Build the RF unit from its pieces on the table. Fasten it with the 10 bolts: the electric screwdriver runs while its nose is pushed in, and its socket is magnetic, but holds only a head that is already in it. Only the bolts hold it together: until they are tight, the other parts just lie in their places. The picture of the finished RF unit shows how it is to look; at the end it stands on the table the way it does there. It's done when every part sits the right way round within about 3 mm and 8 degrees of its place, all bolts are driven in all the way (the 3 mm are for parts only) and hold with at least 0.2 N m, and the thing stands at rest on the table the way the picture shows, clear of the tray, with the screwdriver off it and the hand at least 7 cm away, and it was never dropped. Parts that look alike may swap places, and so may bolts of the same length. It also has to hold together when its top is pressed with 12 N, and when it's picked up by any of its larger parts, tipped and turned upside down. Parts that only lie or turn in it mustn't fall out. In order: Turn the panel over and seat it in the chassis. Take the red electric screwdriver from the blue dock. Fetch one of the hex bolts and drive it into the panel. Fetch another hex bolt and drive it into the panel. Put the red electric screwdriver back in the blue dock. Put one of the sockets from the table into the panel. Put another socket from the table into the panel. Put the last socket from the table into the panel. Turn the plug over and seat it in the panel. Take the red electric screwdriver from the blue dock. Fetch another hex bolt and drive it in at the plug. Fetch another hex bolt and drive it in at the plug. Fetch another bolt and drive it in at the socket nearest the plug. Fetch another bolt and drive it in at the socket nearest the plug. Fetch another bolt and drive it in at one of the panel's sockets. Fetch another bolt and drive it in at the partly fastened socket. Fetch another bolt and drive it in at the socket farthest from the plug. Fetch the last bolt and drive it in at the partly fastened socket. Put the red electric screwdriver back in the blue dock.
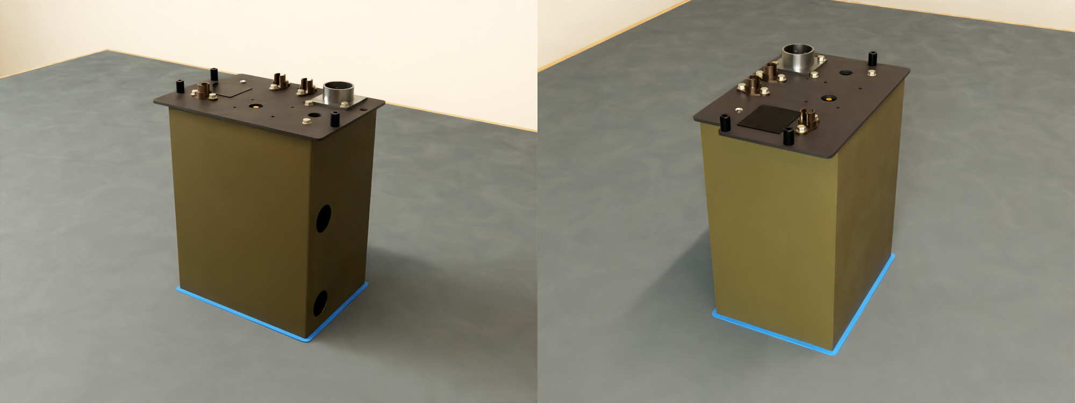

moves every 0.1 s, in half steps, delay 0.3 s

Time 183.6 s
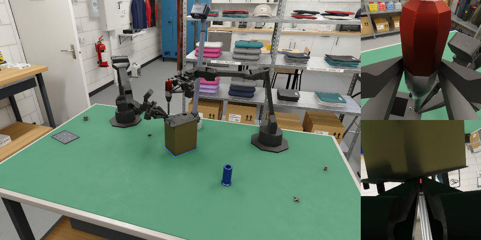C527 R485640532593531481521497598001 L486605529429533437432491572033

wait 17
R503492500
hold
hold
hold
hold
hold
hold
hold
hold
L510460502
L511470503
L513480505
L514488501
L514494498
L511500498
L510502496
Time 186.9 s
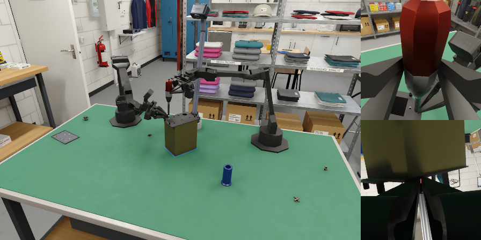C527 R485640532593531481521497598001 L486605529429532437431491572033

L509504497
L507506496
L506506497
L506508497
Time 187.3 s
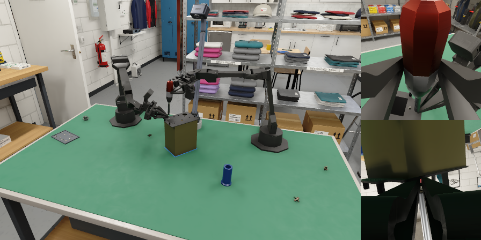C527 R485640532593531481521497598001 L487606529428530437432489573033

L501508499
L500502497
L497490497
L497478497
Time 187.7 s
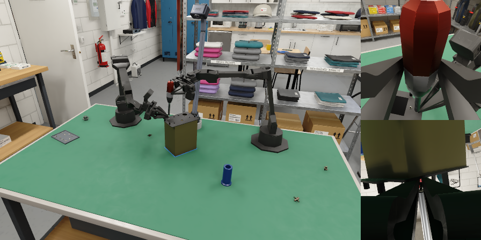C527 R485640532593531481521497598001 L487606529428529437432489573033

L494470503
L494464511
R501484499497500497500 L504472499500500506500
hold
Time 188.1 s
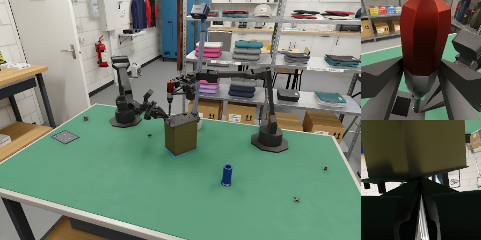C527 R485640532593531481521497598000 L487607528429530437432491572033

hold
hold
hold
hold
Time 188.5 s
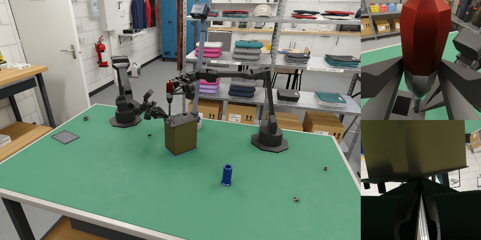C527 R485640532593531481521497598000 L487607528430531436431492572033

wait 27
R503484497497500497514
R503484497497500497509
hold
hold
L506468503500502508500
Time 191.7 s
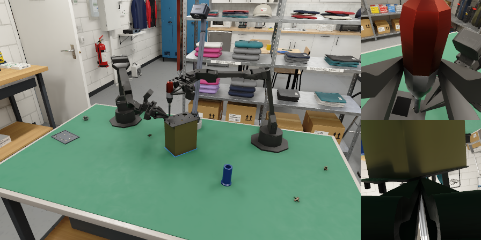C527 R485640532593531481521497598001 L487607527429531436431492572033

hold
hold
hold
R503484497
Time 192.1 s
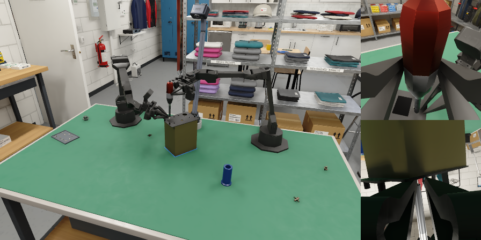C527 R485640532593531481521497598008 L487607527430532436431492572033

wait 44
R500480497
R493458495493502495500
R480434494490502493500
R468428497
R457436501492502494500
R457450504
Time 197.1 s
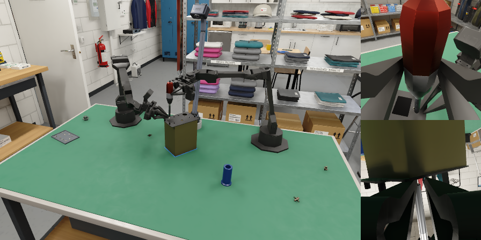C527 R485640532593531481521497598008 L487607527429531436431492572033

R463460507
R474470508
hold
hold
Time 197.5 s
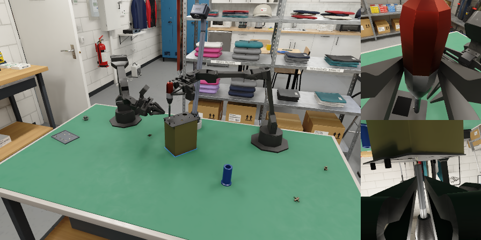C527 R480633532594529480522498598008 L487607527429531436431492572033

hold
hold
hold
hold
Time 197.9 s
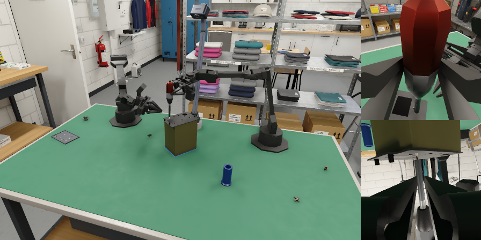C527 R477632533594529480521499598008 L487607527429531436431492572033

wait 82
R497480500494500497500 L508462500500500508500
R486480497483496502500 L518422499498500515500
R472484496470492509500 L534380496496500523500
R449492492453486519500 L555364501505500528500
R431500493440480526500 L577364510513498532500
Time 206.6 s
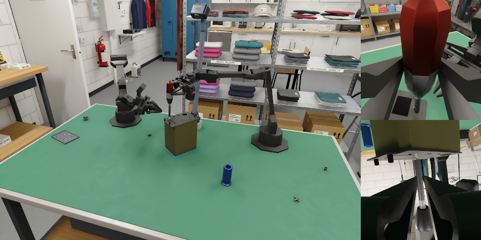C527 R477632533594529480521498598008 L487607527429531437432492572033

R414508495432474533500 L587392523513498526500
R400514498429470538500 L586428537509498513500
R388516497428466543500 L579452538496502501500
R380518497428462545500 L572464531486506497500
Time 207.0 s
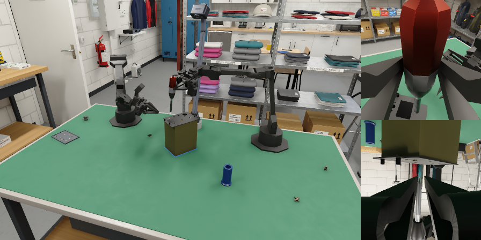C527 R471634533592534481513518597008 L492598527428527436431486571033

R376522498432460547500 L559472516483508497500
R373530501437458547500 L544478500
R371534505446458548500 L530482491491502505500
R368536508452458545503 L523482487495500507500
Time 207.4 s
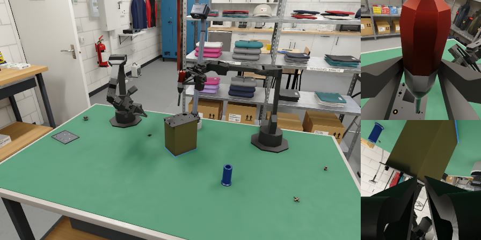C527 R454640533586547483488553584008 L502595532428529437431485571033

R367536509457460545500 L519480485497498508500
R367538509463460543500 L518478484
R365536511467460541500
R367536512470460541500 L515466486
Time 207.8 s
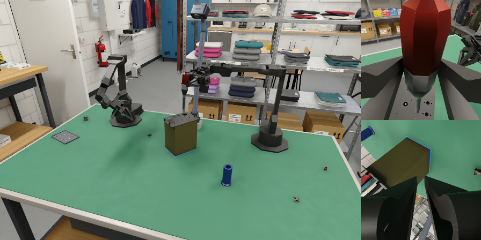C527 R435647534576563485455568558010 L506598533428529437432492573033

R364536515472460540500 L513460488500498511500
R362534513474462540500
R359532516477462537500
R359528519480462537500
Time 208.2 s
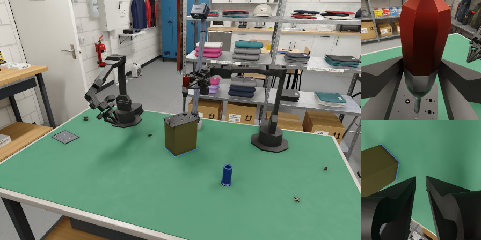C527 R414654537563577488429563532011 L507601532429529436432492573033

R360526523482462536500
R362526525485462536500
R362526527486460535500
R362526527487460536500
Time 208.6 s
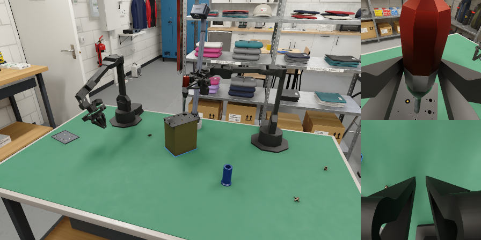C527 R393661541549587491414550506011 L507601532429529436432492572033

R359524530489458535500
R359522530490458536500
R359520533492458535500
R359520533493456537500
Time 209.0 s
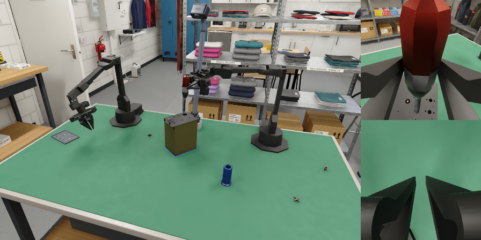C527 R373666546535594494407533482011 L507601532429529436432492572033

R361520536494456535500
R364518536496456534500
R373514536497460532500
R383512535497462530500
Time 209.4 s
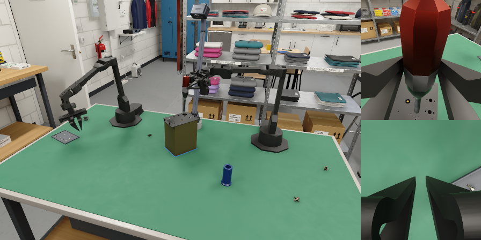C527 R352671552519598496410516458011 L507601532429529436432492572033

R401510532499468525500
R418512527501474521500
R445520521502484514500
R470526512501490507500
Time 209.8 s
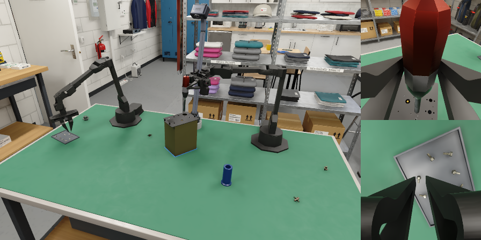C527 R334676558504600498422502438011 L507601532429529436432492572033

R486520505
R494512503
hold
hold
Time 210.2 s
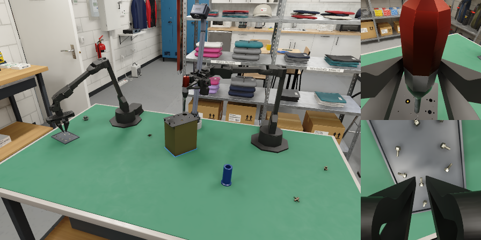C527 R325680562497600500429498429011 L507601532429529436432492572033

hold
hold
hold
hold
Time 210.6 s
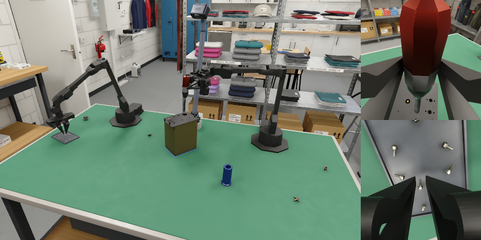C527 R324682562497600500430498428011 L507601532429529436432492572033

hold
hold
hold
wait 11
L512456492
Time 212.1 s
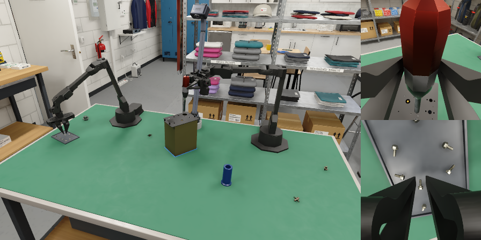C527 R325682562497600500430498428011 L507601532429529436432492572033

L512454495
L513456496
L514462492
L516468494
L516476496
L516478499
L514478498
L513476496
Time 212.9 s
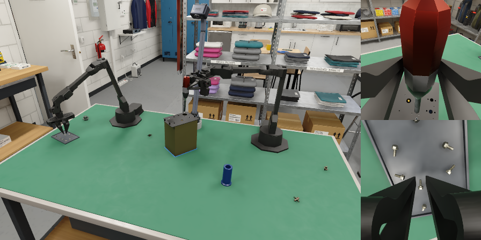C527 R325682562497600500430498428011 L508602532429529435431492572033

L511472498
L510468499
L510468499
hold
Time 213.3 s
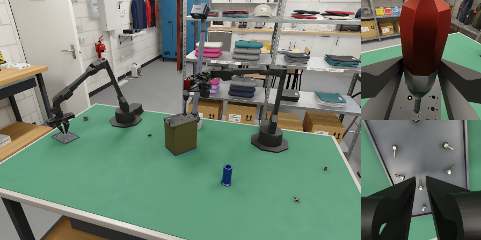C527 R325682562497600500430498428011 L508605531430529435431492572033

L513462499
L514456498
L510452496
L509454497
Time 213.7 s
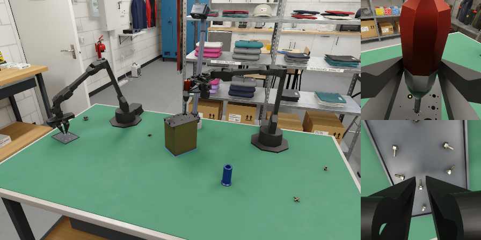C527 R325682562497600500430498428011 L508606531429529435431492572033

L508464503
L511472506
L510476505
L510478505
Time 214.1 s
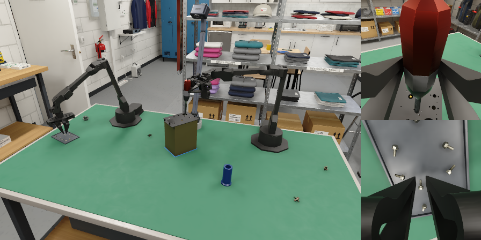C527 R325682562497600500430498428011 L509605531429528435431492572033

hold
hold
L506466500
hold
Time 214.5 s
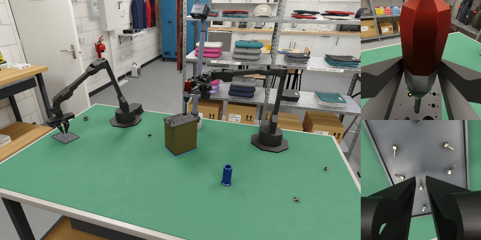C527 R325682562497600500430498428011 L509607532429528435431491572033

hold
hold
hold
hold
hold
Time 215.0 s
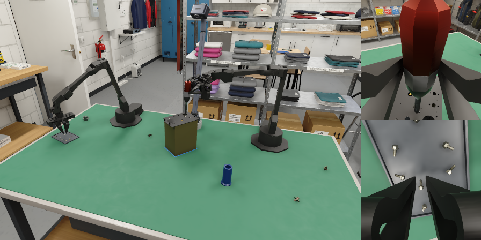C527 R325682562497600500430498428011 L509607532429528435431491572033

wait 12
L506458500
L506440497
L504426499
L503420500
L500424503
L498432504
L497440508
